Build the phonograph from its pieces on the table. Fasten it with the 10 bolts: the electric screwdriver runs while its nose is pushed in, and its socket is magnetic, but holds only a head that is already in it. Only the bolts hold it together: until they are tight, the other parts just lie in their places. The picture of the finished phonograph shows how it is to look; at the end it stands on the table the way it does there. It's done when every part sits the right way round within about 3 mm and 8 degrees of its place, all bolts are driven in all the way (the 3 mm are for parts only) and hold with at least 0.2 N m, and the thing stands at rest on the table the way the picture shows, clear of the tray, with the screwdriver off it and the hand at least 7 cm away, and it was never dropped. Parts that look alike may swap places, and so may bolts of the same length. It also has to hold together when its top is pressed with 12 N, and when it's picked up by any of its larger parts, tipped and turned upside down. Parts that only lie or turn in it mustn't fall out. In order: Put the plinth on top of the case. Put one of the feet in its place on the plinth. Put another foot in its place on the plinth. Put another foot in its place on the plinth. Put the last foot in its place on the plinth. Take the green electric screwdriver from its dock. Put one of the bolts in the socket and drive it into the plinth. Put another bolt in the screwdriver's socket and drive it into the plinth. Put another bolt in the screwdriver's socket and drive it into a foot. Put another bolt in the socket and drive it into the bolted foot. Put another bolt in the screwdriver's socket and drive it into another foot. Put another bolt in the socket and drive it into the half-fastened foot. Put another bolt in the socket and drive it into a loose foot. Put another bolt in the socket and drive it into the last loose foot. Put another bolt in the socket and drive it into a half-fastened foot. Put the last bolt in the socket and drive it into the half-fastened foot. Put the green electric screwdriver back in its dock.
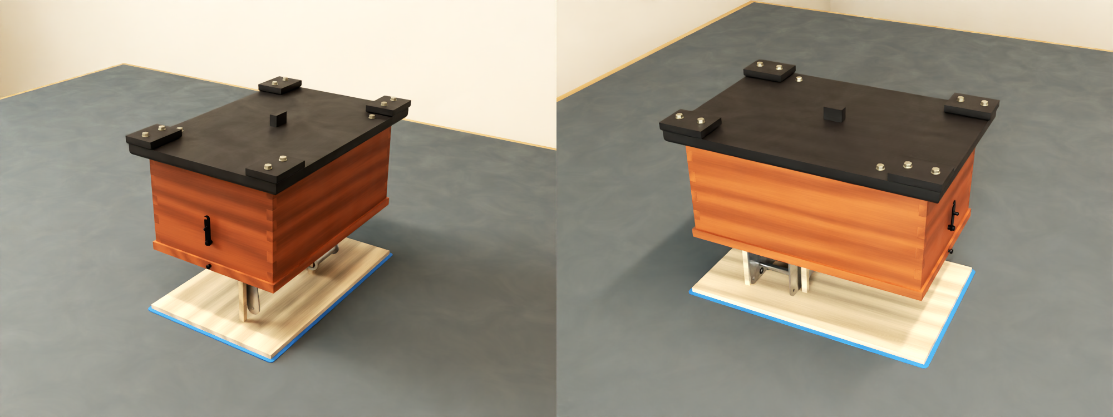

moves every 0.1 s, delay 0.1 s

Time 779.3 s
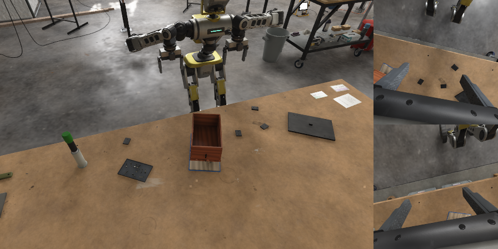C545 R480678536500600499595500532110e425655572 L568667540500600500595500532110e627622580

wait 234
B500500502
R503500498500499500500e502500497 L503500501500499500500 B500500511
R509500495500497500500e506500490 L509500503500497500500 B500500526
R518500491500495500500e511499482 L516501505500495500500 B500500542
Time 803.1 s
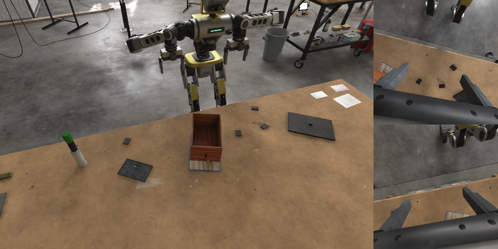C545 R483678534500600499594500535110e427655570 L571666541501600500594500535110e628622581

R523500489500494500500e515500477 L520501507500494500500 B500500555
R522500491500495500500e517500479 L519499509500495500500 B500500563
R518499494500496500500 L515499509500496500500 B500500568
R513499497500497500500e510499491 L510499506500497500500 B500500568
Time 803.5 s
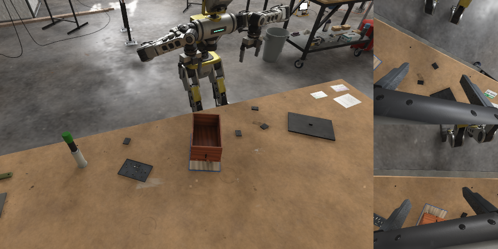C545 R511678523500600500582500557110e445655545 L594667552500600500582500557110e641623601

R506500499499498500500 B500500564
R498501500499500500500 L499500499 B500500556
R490501501500502500500 L493500495500502500500 B500500544
R484500501500504499500e485501509 L489499490500504500500 B500500530
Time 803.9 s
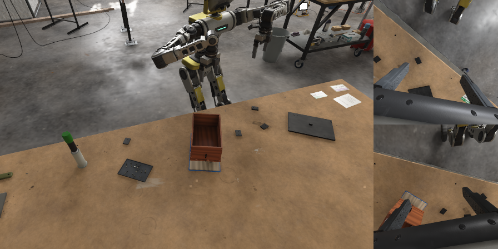C545 R534678520500600499569501572110e468655527 L610667564500600500569500573110e648622623

R478500501500505499500 L486500487500505500500 B500500514
R474500501500506500500e477500514 L484500485500506500500 B507500503
R477499502500506500500 L485499487500506500500e488498485 B520500499
R487500500e486498510 L492501490 B535500499
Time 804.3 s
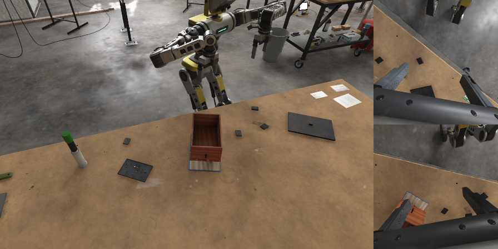C545 R530678519501600499572501570110e466654528 L608667560500600500572500569110e645623623

R496501499 L498502494500501500500e497498495 B547500500
R499502499501501501500e502509499 B554500500
R500500500 Le501498500 B554500500
Re503507498 B547500501
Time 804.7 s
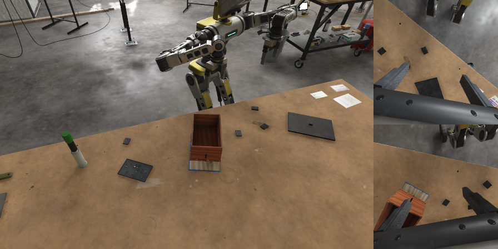C545 R541679504500600500574500568110e474653517 L620667543500600500573500568110e655623606

Le501497500 B535500501
Re502506499 L499500502500501500500 B520500500
Le501497500 B506500502
R502500501499499500500e504505497 L501499503500499500500 B498500511
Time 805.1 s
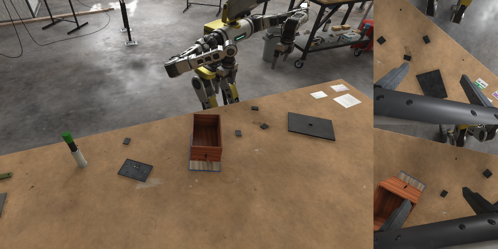C545 R551679493500600500574500568110e486654504 L630667532500600500574500568110e666623594

R509499500499497500500e510504493 L506498507500497500500 B498500524
R518501499500496500500e517504489 L512501510500496500500 B499500537
R522500498500495500500e519499488 L514501512500495500500 B500500548
R521500500500495500500e520500489 L512501514500495500500 B501500558
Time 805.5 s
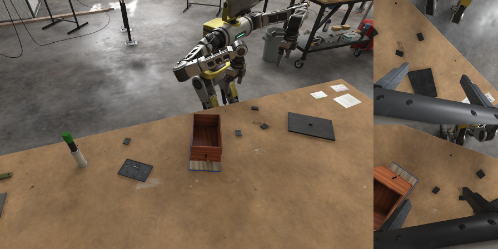C545 R565678493500600499564500577110e497655497 L639667542500600500564500577110e669622604

R519499502500495500500 L510499513500495500500 B501500566
R517500502500496500500e517499494 L508499511500496500500 B501500571
R512500503500497500500 L505500510500497500500 B500500574
R508499503 L503499507500498500500 B500500574
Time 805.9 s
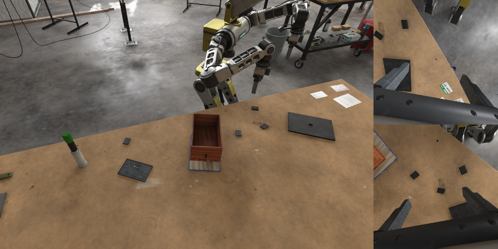C545 R597678498500600499541501591110e530655484 L654667565500600500541500591110e671622631

R504500501500499499500 B500500572
R500500499 L500500500 B500500568
R495500498500501500500 L498500496500501500500 B500500561
R491500496500502500500 L497500492500502500500 B500500552
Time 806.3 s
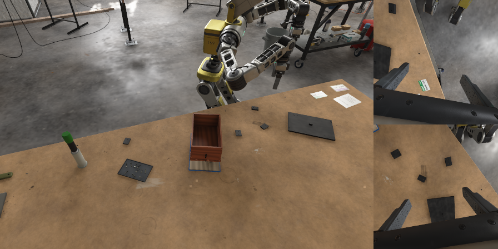C545 R621678508501600500519500598110e560655479 L662667587500600500519500598110e663622656

R488500493500504500500 L497500488500503500500 B500500541
R485500491500504500500e482500499 L497500485500504500500 B500500529
R483500489500505500500e479502499 L497500483500505500500 B500500516
R482501488500505500500e476501499 L497500482501506500500
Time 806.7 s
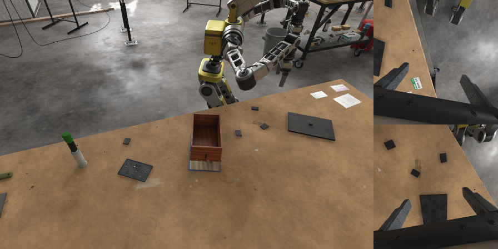C545 R627678512501600500513500599110e571655479 L663667592500600500513500599110e657623664

R483500489500505500500 L496500483501505499500
R487500492500504500500e482497500 L497500487500503499500
R493500497 L499500493499502500500
R498500499
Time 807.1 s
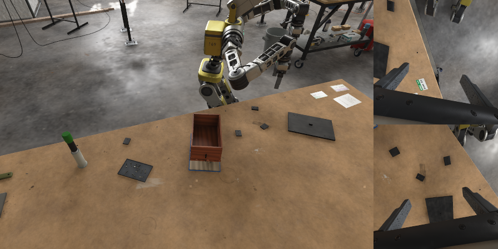C545 R621678508501600500520500598110e563654479 L662667586500600500519500598110e656623657

hold
Re502503500
Le500497500
Re501503500
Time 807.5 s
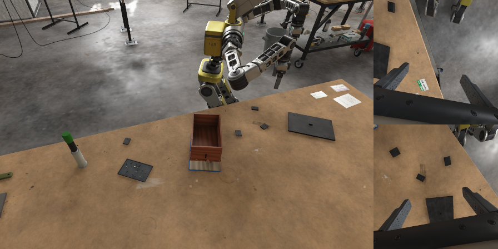C545 R621678508501600500520500598110e562654479 L662667586500600500520500598110e656623657

R499500500
R500500500e499498500 L500500500
hold
hold
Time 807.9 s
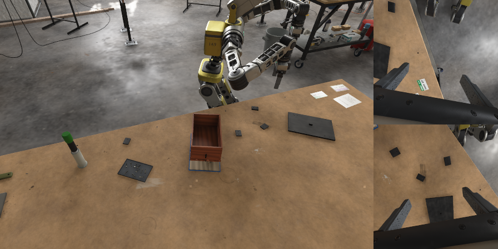C545 R621678508501600500520500598110e562654479 L662666586500600500520500598110e656622657

R500500500
hold
hold
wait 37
R501501500500501500460
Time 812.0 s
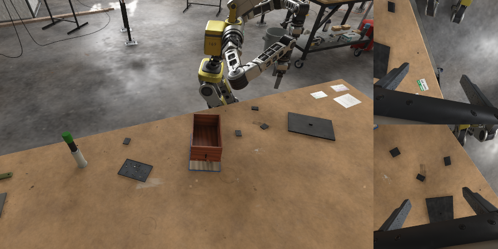C545 R621678508501600500520500598110e562654479 L662667586500600500520500598110e656622657

R505504498500506500460
R511508496500512500460
R519513494500520500460
R525518492500528500473
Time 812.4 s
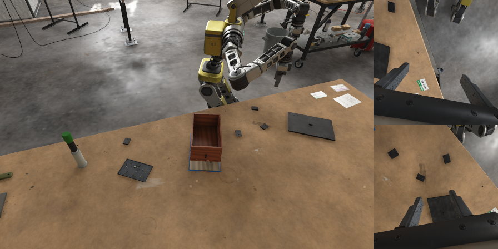C545 R623680507501600500529500596055e564655479 L662667586500600500520500598110e656622657

R528519491500531500500
R527518491500532500500e518509502
R525516492500533500500
R523514494500534500500e515504502
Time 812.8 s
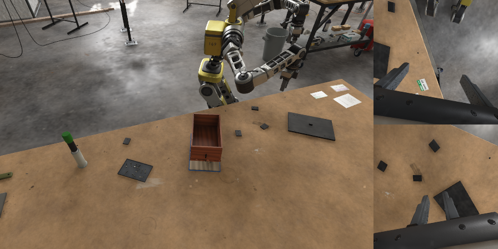C545 R635688503500600500568500574028e572660479 L662667586500600500520500598110e656622657

R521513494500533499500
R521512494499533499500
R519513495499533500500
R518513495500533500500e512502503
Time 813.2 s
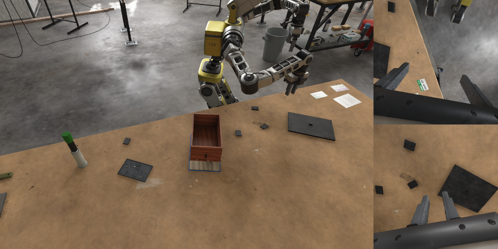C545 R644694500500600500595500531028e579662480 L662667586500600500520500598110e656623657

R518512495500533500500 L500500500
R518511495500533499500
R518511495500533499500
R517511495500533500500
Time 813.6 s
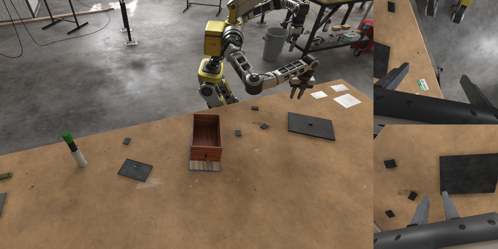C545 R652699498500600500598500481028e585664482 L662667586500600500520500598110e656623657

R517512495500533500500
R518513495499533500500
R519513495499533500500
R520513495500533500500
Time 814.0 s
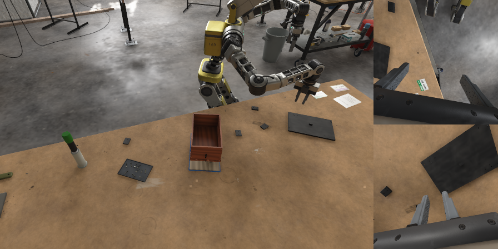C545 R660705496500600500576500436028e591667485 L662667586500600500520500598110e656623657

R520513494500534500500
R521514494499534499500
R524515493499533499500
R526517492500533500500
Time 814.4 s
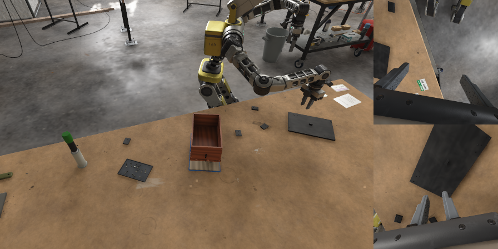C545 R669711493500600500535500406028e598670489 L662667586500600500520500598110e656623657

R529520491500533500500
R530523491499532500500
R524527493499525499500
R517528496499517499500
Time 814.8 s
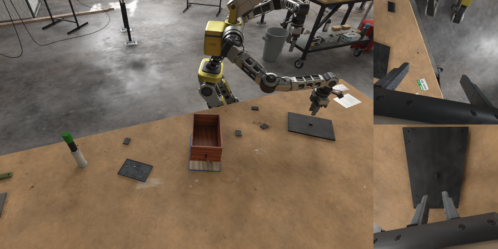C545 R681719489499600501485500401028e610671497 L662667586500600500520500598110e656623657

R509526498500509499500
R504521499
R500513499
hold
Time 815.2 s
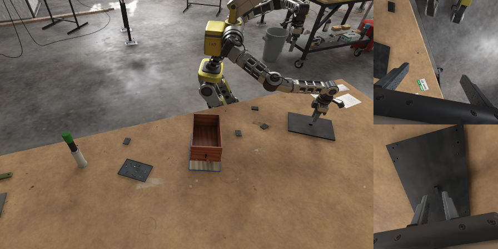C545 R686731488500600501469501405028e615674502 L662667586500600500520500598110e656623657

R500500500
hold
hold
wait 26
R500503500
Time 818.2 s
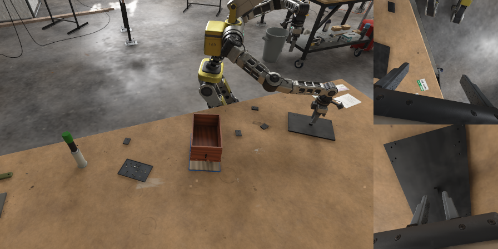C545 R686732488501600500470501405028e615675502 L662667586500600500520500598110e656623657

R500509500
R500514500
R500515499
R500514499
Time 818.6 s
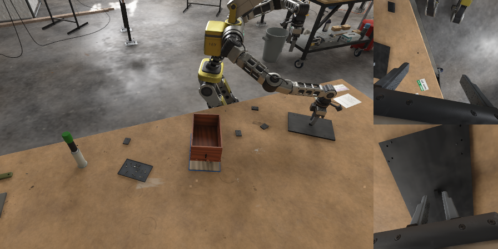C545 R686736488501600500470501405028e615676503 L662667586500600500520500598110e656623657

R499512500
R499509500
R500504500
hold
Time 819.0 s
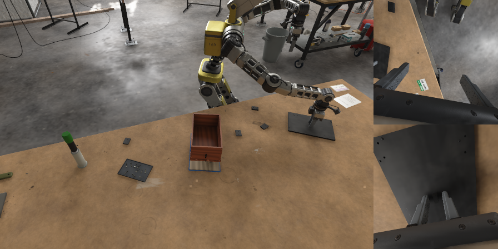C545 R685741488500600500470501405028e615678504 L662667586500600500520500598110e656623657

hold
R500500500500500500472
hold
hold
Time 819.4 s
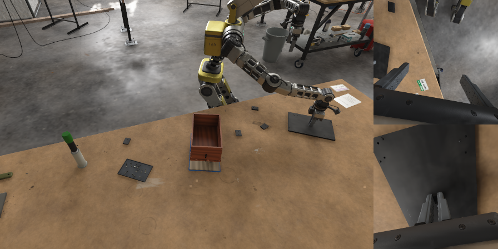C545 R685741488500600500470500405007e615678504 L662667586500600500520500598110e656623657

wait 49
R500493500
R500484500
R500472500
R499465503
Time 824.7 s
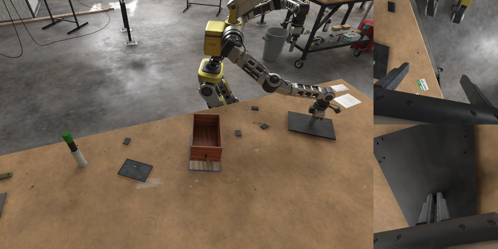C545 R685738488500600500470500405007e615677503 L662667586500600500520500598110e656623657

R497460507497500498500
R496458512493500496500
R493457516491500494500
R491456518490500493500
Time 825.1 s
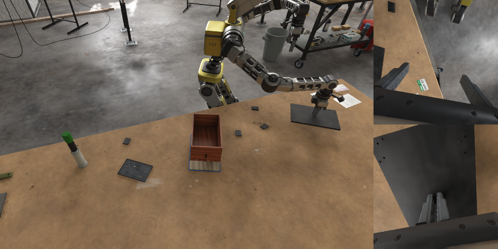C545 R685721491504600495470496405007e611672498 L662667586500600500520500598110e656623657

R491456519488500492500
R492455519486500491500
R492454519486500490500
R493453518487500491500e501483497
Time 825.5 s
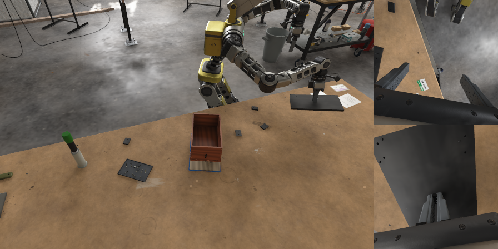C545 R681702499516596477468483407007e605668492 L662667586500600500520500598110e656623657

R494455518488500492500e504474498
R494457518490500493500e504467498
R494466515493500495500e504470499
R496476511496500497500e503477501 Le500501500
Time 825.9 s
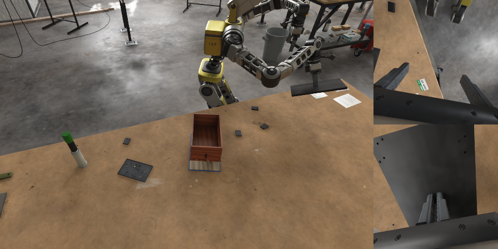C545 R678682507528587460465470411007e606658491 L662667586500600500520500598110e656622657

R498487506498500499500
R500494503
hold
hold
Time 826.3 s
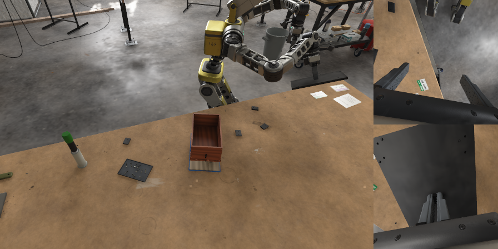C545 R677676511530585457465468412007e607652491 L662667586500600500520500598110e656622657

hold
hold
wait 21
R499499499 L500500499 B500500496
R496499496499501500500 L499500497500501500500 B500500489
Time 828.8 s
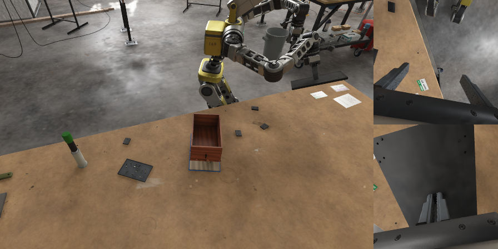C545 R677676511530585457465468412007e607652491 L662667586500600500520500598110e656622657

R492499491500502500500 L498500492500502500500 B500500480
R488499487500503500500 L497500488500503500500 B500500470
R485499486500504499500 L495500487500504500500 B500500461
R484499486500504499500 L494500487500504500500 B500500453
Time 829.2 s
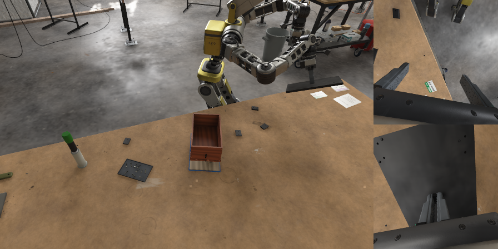C545 R665676499525585453455467417007e597652487 L659667575500600500530500595110e658623649

R485499487500504500500 L495499488500504500500 B500500446
R486499489500504501500 L495499489500504500500 B500500440
R486499491499503500500 L494500490500503500500 B500500434
R486499493499503500500 L494500492500503500500 B500500429
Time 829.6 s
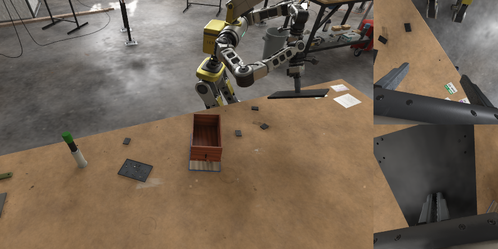C545 R638676479514585449437468429007e570652482 L649667555500600500551500586110e661623628

R488499494500503500500 L494500493 B500500425
R490499496500502500500 L496500495499502500500 B500500422
R492499498 L496500496499502500500 B500500421
R494499499500501500500 L496500498 B500500420
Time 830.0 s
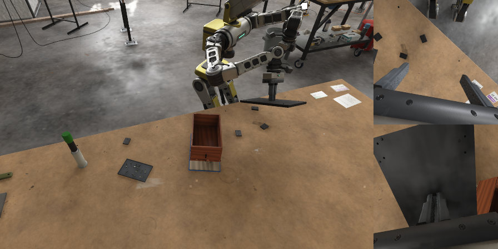C545 R600676464500585447421468448007e536652484 L631667534500600500572500569110e660623602

L498500499 B500500420
B500500422
R502499501 L501500501 B500500425
R505499501 L503500502 B500500429
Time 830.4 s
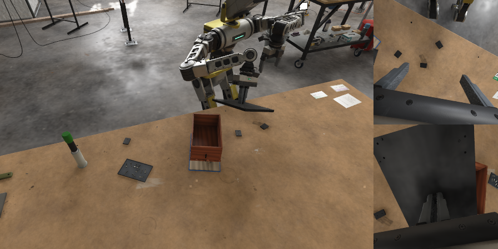C545 R562676460487585449410468469007e505652495 L610667520500600500587500549110e655623579

R508499500500499500500 L505500503500499500500 B500500434
R510498500500498500500 L507500503500498500500 B500500439
R512498499499497500500 L508500503500497500500 B500500446
R514499498499497501500 L509499503500497500500 B500500453
